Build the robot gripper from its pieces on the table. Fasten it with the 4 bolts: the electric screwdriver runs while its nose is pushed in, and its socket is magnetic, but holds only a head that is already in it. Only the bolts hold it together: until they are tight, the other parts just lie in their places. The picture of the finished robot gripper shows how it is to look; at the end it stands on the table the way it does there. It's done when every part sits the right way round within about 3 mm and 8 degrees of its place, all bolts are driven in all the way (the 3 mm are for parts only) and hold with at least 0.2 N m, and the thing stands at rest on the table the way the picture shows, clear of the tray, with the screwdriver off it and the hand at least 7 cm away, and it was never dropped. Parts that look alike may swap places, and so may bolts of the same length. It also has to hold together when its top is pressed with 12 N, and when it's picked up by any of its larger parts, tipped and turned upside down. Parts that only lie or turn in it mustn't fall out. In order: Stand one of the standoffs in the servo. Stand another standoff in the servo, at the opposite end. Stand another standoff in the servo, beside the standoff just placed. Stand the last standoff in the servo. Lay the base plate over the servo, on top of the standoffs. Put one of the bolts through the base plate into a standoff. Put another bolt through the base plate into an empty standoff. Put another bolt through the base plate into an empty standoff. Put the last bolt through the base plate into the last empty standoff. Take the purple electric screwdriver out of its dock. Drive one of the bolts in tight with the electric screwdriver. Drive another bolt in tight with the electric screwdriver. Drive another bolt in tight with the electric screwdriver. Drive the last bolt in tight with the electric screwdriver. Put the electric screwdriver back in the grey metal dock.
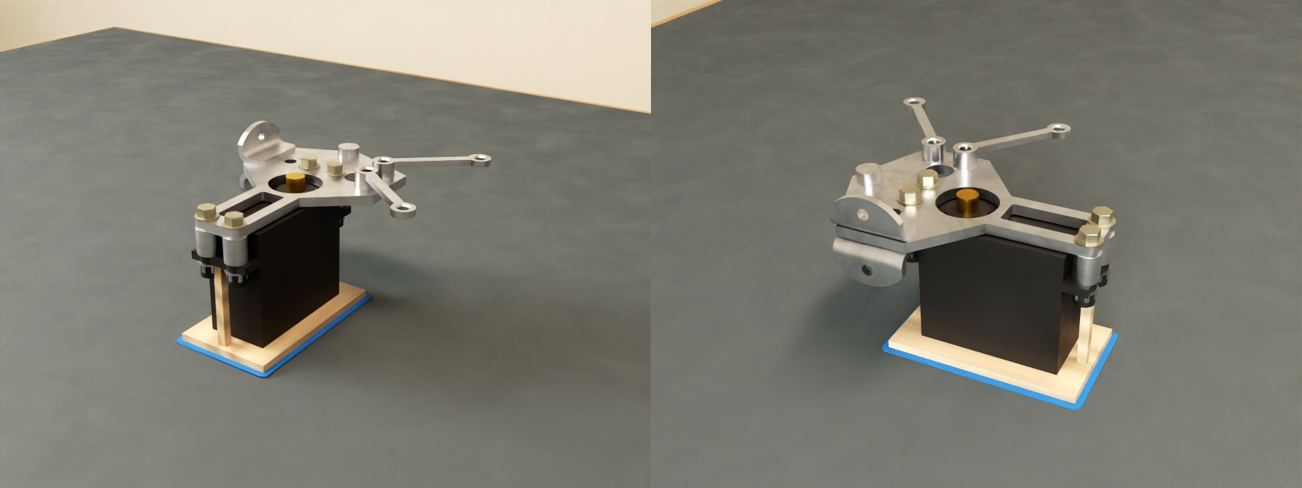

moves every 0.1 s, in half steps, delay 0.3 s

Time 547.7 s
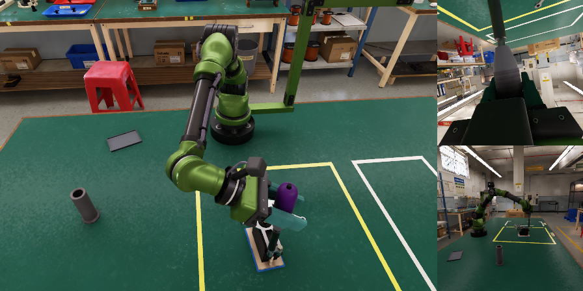C543 R540610321591540488513500599040e503561399

R500512500
R500512500
R500512500
R500512500
R500514500
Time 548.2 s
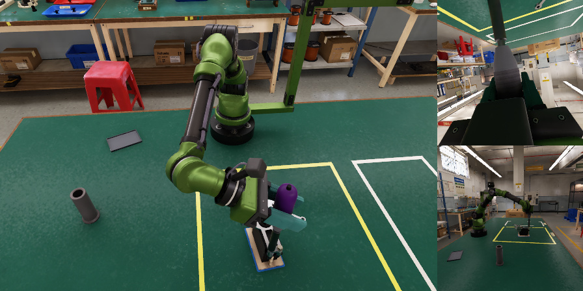C543 R540611321591540488513500599040e503561399

hold
hold
hold
hold
R500514500
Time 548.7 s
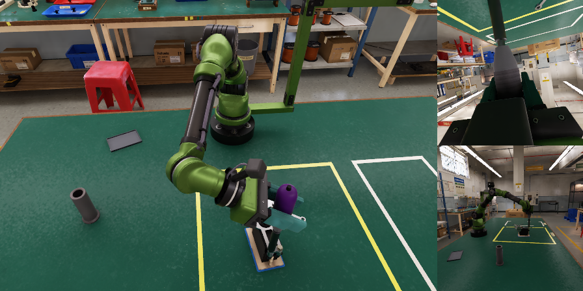C543 R540611321591540488513500599040e503561399

hold
hold
R500514500
hold
R499514502
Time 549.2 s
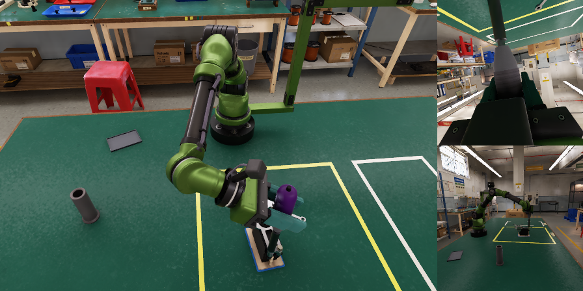C543 R540611321591540488513500599040e503561399

R499514502
R500516500
hold
hold
hold
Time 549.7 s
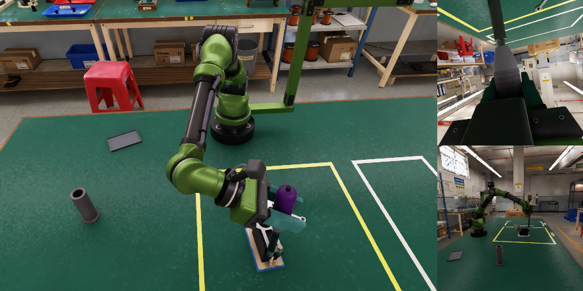C543 R540612321591540488513500599040e503562399

hold
hold
R500514500
R500514500
R500516500
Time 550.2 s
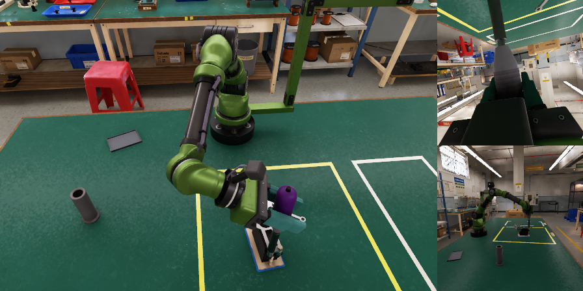C543 R540612321591540488513500599040e503562399

hold
hold
R499514502
hold
hold
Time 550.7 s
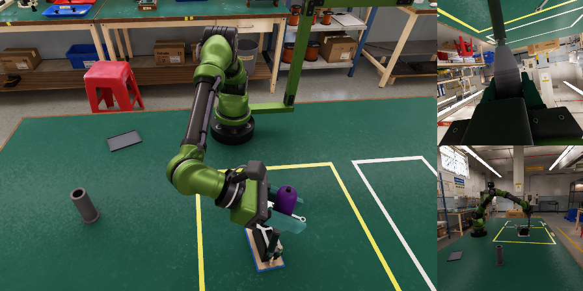C543 R540612321591540488512500599040e503562398

hold
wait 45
R500508500
R498482499
R499460497
R498466499
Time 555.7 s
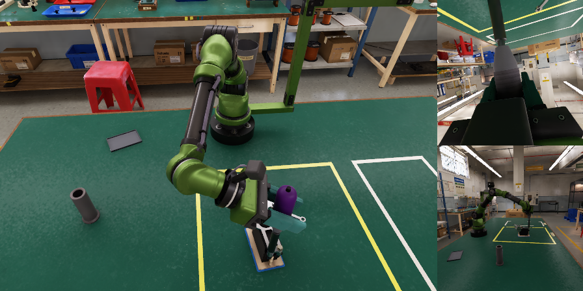C543 R540612321591540488513501599040e503562399

hold
hold
hold
hold
hold
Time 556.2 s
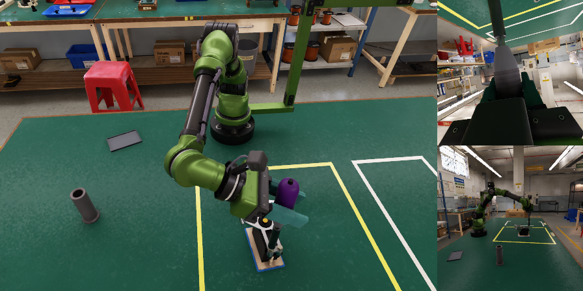C543 R540607321591541488513500599040e503560400

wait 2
R500492500
R500476500
R490460501499502502500
R465450504499510502500
R437448508500518500500
R415456514501524498500
R401468517500526500500
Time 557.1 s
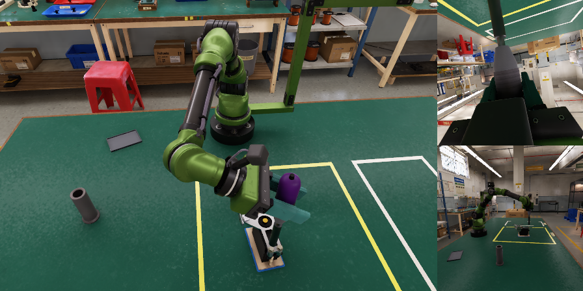C543 R539601321590541487514501599040e503558403

R396476521500528500500
R397480524500530500500
R396484526500532500500
R394488525500532500500
R392490524500532500500
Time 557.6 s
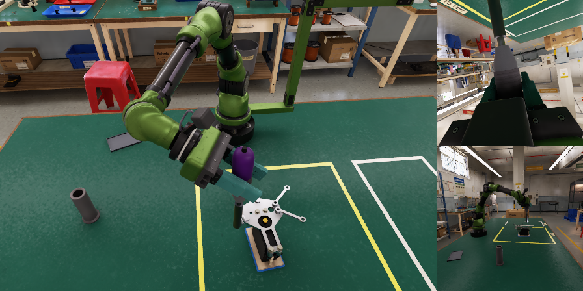C543 R517592324586541469534501594040e499552411

R391492523500532500500
R391492523500532500500
R391494523500532500500
R391498523500532500500
R391502523500532500500
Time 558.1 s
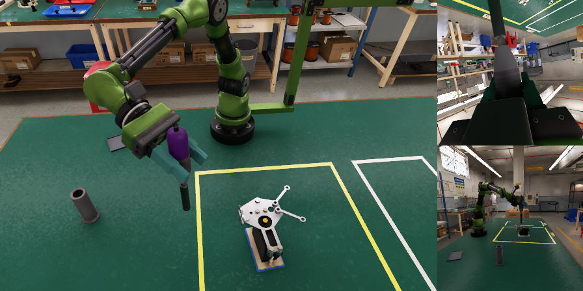C543 R489589330573540445560501580040e495548420

R389504522500532500500
R386506522502530501500
R387510525500530500500
R389512529500530500500
R391514530500530500500
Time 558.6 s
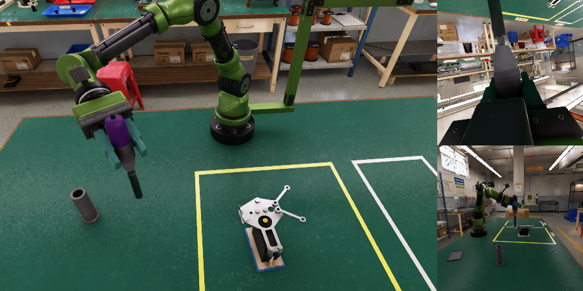C543 R459589336554540426581500559040e490549423

R393518531500528500500
R396524533500526500500
R406532532499524502500
R428544527499518502500e471524490
R454560519500512500500
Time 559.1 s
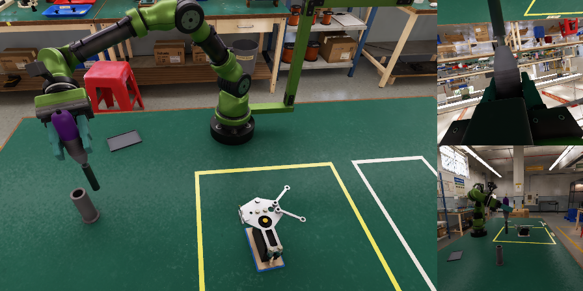C543 R430593343533540414593500536040e481553422

R480582506
R494598499e482532473
R499602497
R499594497
R500574500
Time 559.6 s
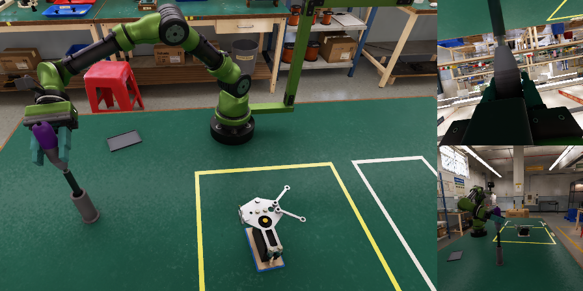C543 R413607349520540410598500522040e472560420

R503552499
R502534501
R502520501
hold
hold
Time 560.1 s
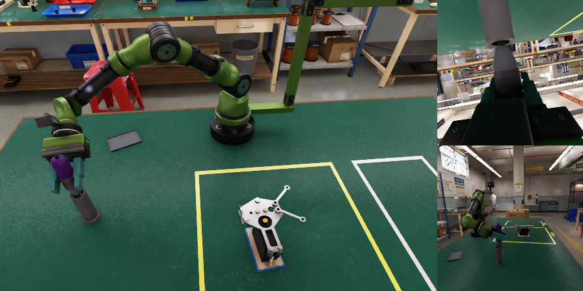C543 R413629348520540410598500522040e467568415

R503502499
hold
hold
R504502498501500498530
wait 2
R503502499
hold
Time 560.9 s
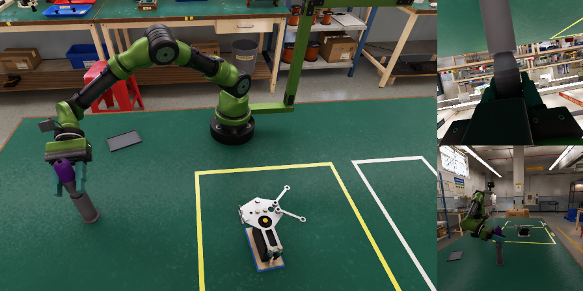C543 R413632348520540410598501522040e466569414

hold
R499498506
R497492524e503494502
R493482547e505492503
R487474564e505490508
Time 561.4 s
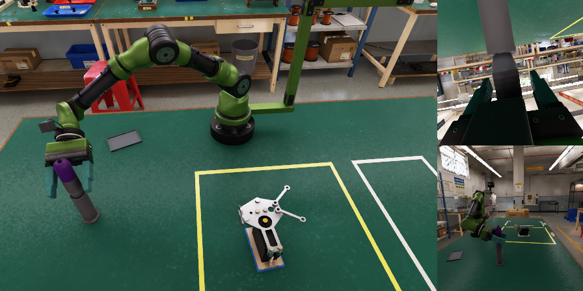C543 R413632348520540411598500522070e467569414

R485470568e503490511
R488472558
R493480543e499494509
hold
hold
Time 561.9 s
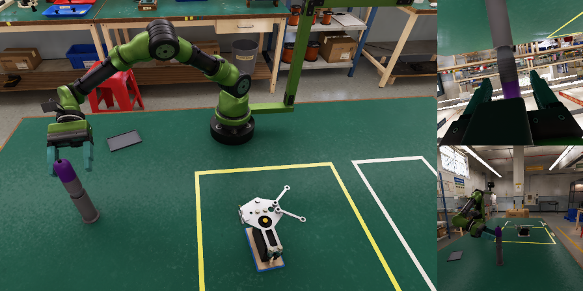C543 R410626364520540411598500522070e467566417

hold
hold
R499500502
hold
hold
hold
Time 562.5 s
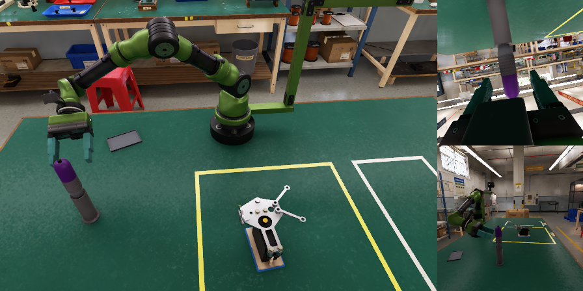C543 R410625366520540411598500522070e467566417

hold
hold
hold
hold
hold
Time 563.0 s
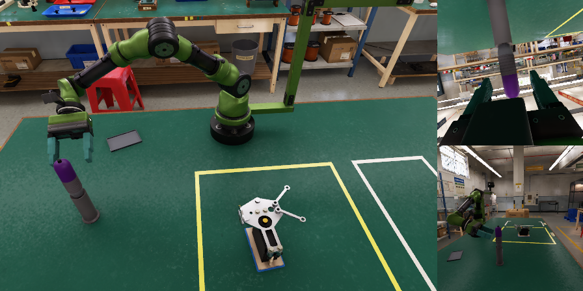C543 R410625366520540411598500522070e467566417

hold
hold
hold
hold
hold
